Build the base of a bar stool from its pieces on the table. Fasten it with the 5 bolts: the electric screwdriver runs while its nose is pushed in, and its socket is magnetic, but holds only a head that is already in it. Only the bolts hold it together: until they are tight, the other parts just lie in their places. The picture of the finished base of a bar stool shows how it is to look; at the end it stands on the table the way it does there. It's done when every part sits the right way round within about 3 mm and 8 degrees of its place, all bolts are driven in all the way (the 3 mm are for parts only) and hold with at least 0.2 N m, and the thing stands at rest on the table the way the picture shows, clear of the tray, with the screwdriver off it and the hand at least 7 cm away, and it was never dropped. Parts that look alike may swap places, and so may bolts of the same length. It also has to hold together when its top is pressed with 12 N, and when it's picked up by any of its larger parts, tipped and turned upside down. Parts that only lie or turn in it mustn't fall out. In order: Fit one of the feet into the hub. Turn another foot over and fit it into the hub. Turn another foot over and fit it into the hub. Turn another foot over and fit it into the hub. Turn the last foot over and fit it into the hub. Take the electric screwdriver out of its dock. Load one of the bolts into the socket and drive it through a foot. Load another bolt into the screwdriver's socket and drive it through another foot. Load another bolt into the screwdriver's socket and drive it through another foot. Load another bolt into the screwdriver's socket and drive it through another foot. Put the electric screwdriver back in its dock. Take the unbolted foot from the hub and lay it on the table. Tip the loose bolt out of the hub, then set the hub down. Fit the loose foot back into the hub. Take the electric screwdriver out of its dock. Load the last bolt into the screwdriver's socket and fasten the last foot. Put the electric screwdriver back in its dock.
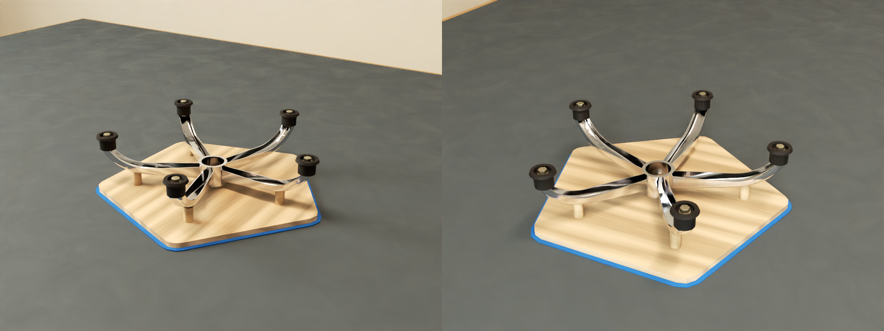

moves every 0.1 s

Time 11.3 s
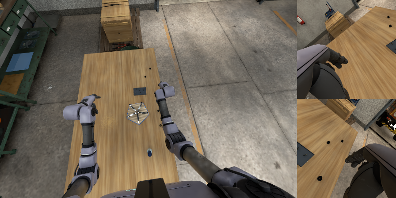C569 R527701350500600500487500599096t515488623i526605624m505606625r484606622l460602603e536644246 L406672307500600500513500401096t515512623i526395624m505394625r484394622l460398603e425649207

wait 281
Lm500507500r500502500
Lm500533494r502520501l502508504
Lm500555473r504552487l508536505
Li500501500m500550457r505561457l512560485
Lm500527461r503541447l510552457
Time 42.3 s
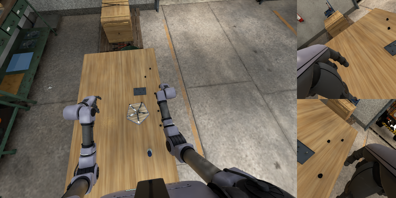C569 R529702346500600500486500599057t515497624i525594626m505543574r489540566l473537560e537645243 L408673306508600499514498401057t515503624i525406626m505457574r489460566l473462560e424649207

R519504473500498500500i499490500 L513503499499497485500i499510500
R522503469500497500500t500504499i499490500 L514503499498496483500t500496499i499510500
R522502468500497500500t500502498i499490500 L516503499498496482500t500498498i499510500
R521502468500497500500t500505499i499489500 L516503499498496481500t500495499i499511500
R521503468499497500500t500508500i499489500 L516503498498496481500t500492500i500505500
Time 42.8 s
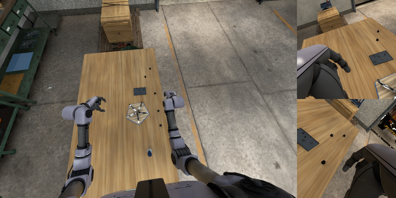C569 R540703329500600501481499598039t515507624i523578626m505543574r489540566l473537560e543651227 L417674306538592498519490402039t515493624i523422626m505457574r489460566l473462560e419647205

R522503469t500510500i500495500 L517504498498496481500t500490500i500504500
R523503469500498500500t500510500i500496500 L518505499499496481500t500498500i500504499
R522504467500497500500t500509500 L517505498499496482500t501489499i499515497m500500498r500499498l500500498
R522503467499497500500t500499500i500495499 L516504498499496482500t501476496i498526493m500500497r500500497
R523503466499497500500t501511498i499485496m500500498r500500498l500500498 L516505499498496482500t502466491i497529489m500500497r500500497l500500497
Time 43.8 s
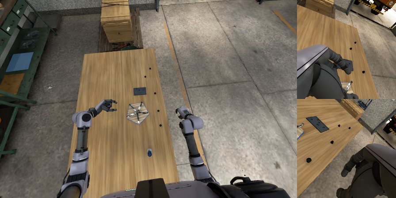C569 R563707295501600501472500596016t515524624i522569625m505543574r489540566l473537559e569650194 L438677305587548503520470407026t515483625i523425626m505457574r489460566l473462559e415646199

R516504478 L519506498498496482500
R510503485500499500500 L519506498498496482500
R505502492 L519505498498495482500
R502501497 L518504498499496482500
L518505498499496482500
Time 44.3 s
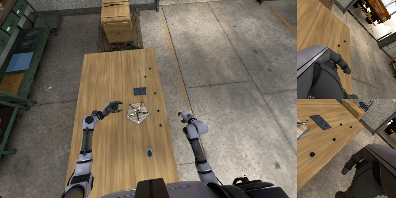C569 R567708290500600501470499596021t515521625i523571626m505543575r489540566l473537559e577646187 L448679304598517509515462409027t515483625i523425626m505457574r489460566l473462559e420648197

L516505499499496484500
L513504499499497487500
L509502500499498491500
L505502500499499495500
hold
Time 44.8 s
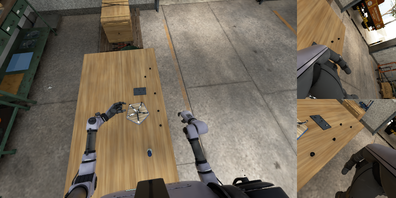C569 R567708290500600501470500596021t515521625i523571626m505543575r489540566l473537559e577646187 L454680304599500513512458410027t515483625i523425626m505457574r489460566l473462559e424649197

hold
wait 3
B501499502
B505494510
B511488521
B518481533
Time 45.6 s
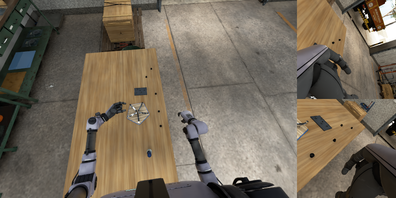C569 R567708291500600501470500595021t515521625i523571626m505543575r489540566l473537559e578646189 L453680304599500514513458410027t515483625i523425626m505457574r489460566l473462559e424649197

B524474545
B529468555
B534464563
B538461570
B541458576
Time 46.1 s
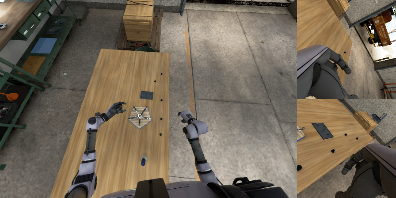C569 R568704292501600501469500595021t515521625i523571626m505543575r489540566l473537559e579643190 L454676304599500515513458410027t515483625i523425626m505457574r489460566l473462559e426646197

B543456580
B544456579
L500500500 B544456580
B543457578
B540459574
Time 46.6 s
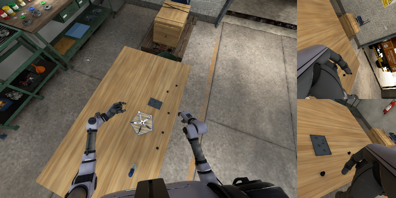C568 R566706294501600501468500595021t515521625i523571626m505543575r489540566l473537559e578645192 L452678305599500515514458411027t515483625i523425626m505457574r489460566l473462559e424648197

B536463566
B532467560
B527472551
B521477540
B515482530
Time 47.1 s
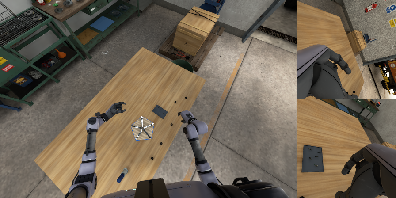C569 R567712290500600500470500596021t515521625i523571626m505543575r489540566l473537559e576651187 L453684304599500513512458410027t515483625i523425626m505457574r489460566l473462559e423653197

B509489518
hold
hold
hold
hold
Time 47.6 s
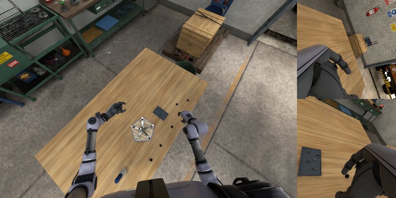C569 R570707287500600500471500596021t515521625i523571626m505543575r489540566l473537559e579646185 L456679302599500513511458410027t515483625i523425626m505457574r489460566l473462559e426649195

hold
hold
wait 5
R500501500 L500501500
R500506500e500506500 L500506500e500506500
R500512500e500513500 L500512500e500513500
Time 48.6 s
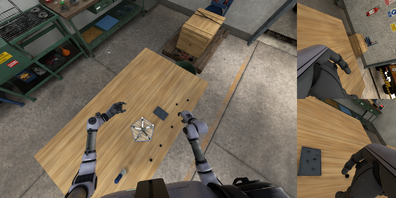C569 R570708287500600501471500596021t515521625i523571626m505543575r489540566l473537559e579646185 L456680302599500513511458410027t515483625i523425626m505457574r489460566l473462559e426649195

R500518500e500519500 L500518500e500519500
R500523500e500524500 L500523500e500524500
R500527500e500528500 L500527500e500528500
R500530500e501533499 L500531500e500533499
R500533500e501537499 L500534500e499538499
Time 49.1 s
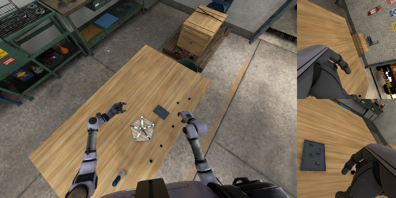C568 R567710288500600500471500596021t515521625i523571626m505543575r489540566l473537559e576645185 L454682303599500512511458410027t515483625i523425626m505457574r489460566l473462559e423648197

R500535500e502543498 L500535500e498543497
R500537500e503548497 L500536500e497548496
R500535500e504551496 L500535500e496552495
R499533500e505554495 L500533501e495555493
R499530499e506555494 L500530501e494557492
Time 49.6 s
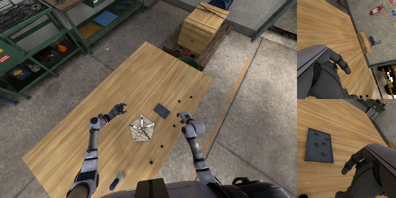C569 R568716289500600500471500596021t515521625i523571626m505543575r489540566l473537559e575646188 L455688304599500513512458410027t515483625i523425626m505457574r489460566l473462559e425648200

R500525500e507554493 L499526501e494556490
R500520500e508551493 L499520501e493553489
R500513500e508544493 L499514501e493546489
R500507500e507536493 L500508501e494538490
Re506527494 Le495529492
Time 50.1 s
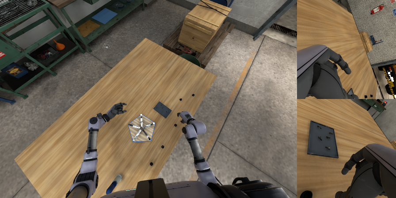C569 R568711287500600501471500596021t515521625i523571626m505543575r489540566l473537559e576646185 L454683302599500513512458410027t515483625i523425626m505457574r489460566l473462559e425648197

Re505518496 L500500500e496519494
R500500499
hold
hold
hold
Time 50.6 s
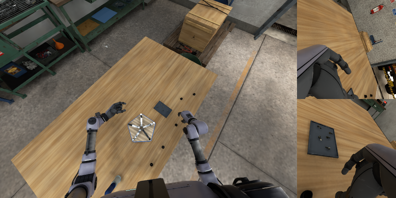C569 R566704286500600501471500596021t515521625i523571626m505543575r489540566l473537559e575642183 L453676301599500512511458410027t515483625i523425626m505457574r489460566l473462559e422645194

hold
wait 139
R499501499
R497501495500499500500
R494503490500498500500
R488506481500496500500
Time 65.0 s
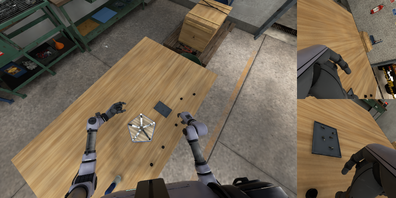C569 R565705283500600501469500595021t515521625i523571626m505543575r489540566l473537559e574642182 L453676302599500512511458410027t515483625i523425626m505457574r489460566l473462559e422645194

R484510474500494500500
R486512476500495500500
R490514482499496500500
R495515491
R498516497
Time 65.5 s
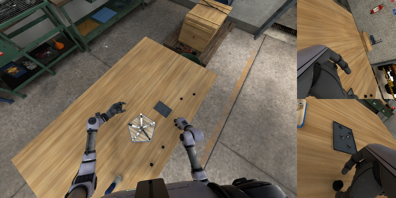C569 R559712274501600500463500593021t515521625i523571626m505543575r489540566l473537559e567640175 L453676301599500512511458410027t515483625i523425626m505457574r489460566l473462559e422645194

R500513499
R500508499
hold
R500501500
Rt500502500i500499500
Rt500505500i499495500
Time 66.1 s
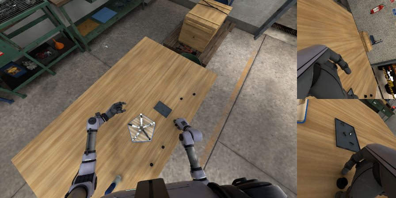C569 R559715273500600500463500593020t515522625i523571626m505543575r489540566l473537559e567641176 L453676301599500512511458410027t515483625i523425626m505457574r489460566l473462559e422645194

Rt500506500i499494500
Rt500506500i499494500
Rt500506500i499494500
Rt500505500i499494500
Rt500505500i499494500
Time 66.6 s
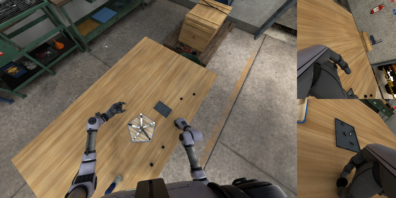C569 R559715273500600500463500593006t515531625i522561626m505543575r489540566l473537559e567641176 L453676301599500512511458410027t515483625i523425626m505457574r489460566l473462559e422645194

Rt500505500i499494500
Rt500502499i500497499
Rt501506498i500494497m500500498r500500499l500500499
Rt501507498i499492497m500500497r500500497l500500497
Rt501508498m500500497
